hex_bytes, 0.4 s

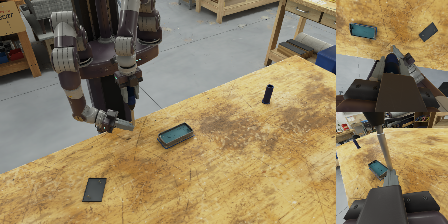R -165 853 901, 95 30 -10, -10 0 -99, 0. L -152 685 899, 0 100 -1, -85 0 -53, 37. Base. Camera 1767, 0 65 76, 100 0 0

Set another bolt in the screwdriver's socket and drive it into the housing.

7CA7FE810800800800FFF7FE7FD800800800800B53800800800
